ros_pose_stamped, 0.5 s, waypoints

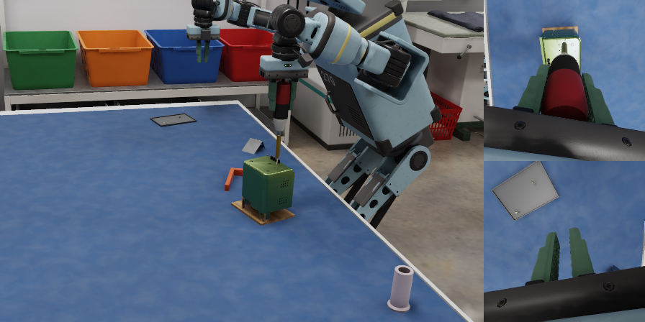R 499 -300 241, 0 -1 -100, -100 3 0, 14. L 534 526 322, 0 0 -100, 100 -3 0, 37. Base. Camera 1170 1995 807, -32 -87 -37, -94 33 5
right_pose: {position: {x: 0.4991, y: -0.3000, z: 0.2412}, orientation: {x: 0.698, y: -0.716, z: 0.003, w: 0.006}}
right_gripper: {position: 0.0139}
left_pose: {position: {x: 0.5341, y: 0.5262, z: 0.3223}, orientation: {x: 0.716, y: 0.698, z: 0.001, w: 0.000}}
left_gripper: {position: 0.0368}
base: {forward: 0.0000, left: 0.0000, turn_left: 0.000}

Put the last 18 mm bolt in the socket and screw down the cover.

right_pose: {position: {x: 0.4986, y: -0.3003, z: 0.2413}, orientation: {x: 0.698, y: -0.716, z: 0.003, w: 0.005}}
left_pose: {position: {x: 0.5344, y: 0.5262, z: 0.3135}, orientation: {x: 0.716, y: 0.698, z: 0.001, w: 0.000}}
left_gripper: {position: 0.0000}
base: {forward: 0.0001, left: 0.0001, turn_left: 0.000}
